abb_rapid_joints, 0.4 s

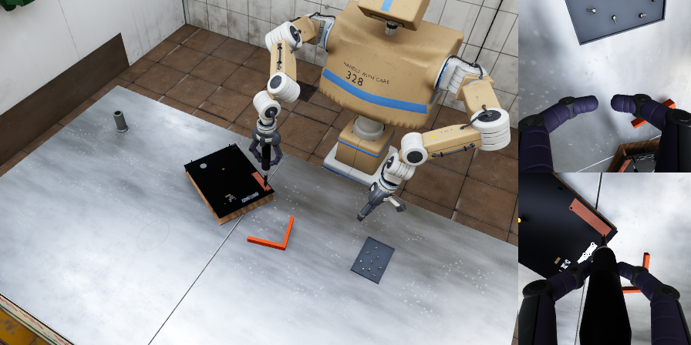R joints 117 -3 -136 52 -66 47 43, 518 -170 202, 1 1 -100, -22 98 0, 22, tips 0 -20 145, 0 19 146. L joints 106 29 -119 99 -50 0 -29, 473 180 100, 25 -22 -95, 95 -13 28, 12, tips 0 14 130, 0 -14 131. Torso joints 458. Base. Camera 1356 362 1270, -55 -37 -75, -55 83 0
T_ROB_R: MoveAbsJ [117.2,-2.7,-135.5,52.0,-66.3,47.4,42.5], vmax, fine, tool0;
T_ROB_R: g_MoveTo 22.3;
T_ROB_R: Set_thumb [0.0,-19.8,145.3];
T_ROB_R: Set_index [0.0,19.1,146.0];
T_ROB_L: MoveAbsJ [106.3,28.9,-118.9,98.9,-49.7,-0.2,-29.5], vmax, fine, tool0;
T_ROB_L: g_MoveTo 12.0;
T_ROB_L: Set_thumb [0.0,14.4,129.7];
T_ROB_L: Set_index [0.0,-14.2,130.6];
Set_torso [458.1];
Set_base [0.0,0.0,0.0];

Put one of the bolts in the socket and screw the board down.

T_ROB_R: MoveAbsJ [117.2,-2.7,-135.5,52.1,-66.3,47.4,42.6], vmax, fine, tool0;
T_ROB_R: g_MoveTo 7.5;
T_ROB_R: Set_thumb [0.0,8.2,132.3];
T_ROB_R: Set_index [0.0,-21.0,122.1];
T_ROB_L: MoveAbsJ [109.3,22.3,-126.5,84.9,-53.5,15.2,-71.8], vmax, fine, tool0;
T_ROB_L: g_MoveTo 11.9;
T_ROB_L: Set_thumb [0.0,14.5,129.7];
T_ROB_L: Set_index [0.0,-14.3,130.5];
Set_base [0.0,0.3,0.0];
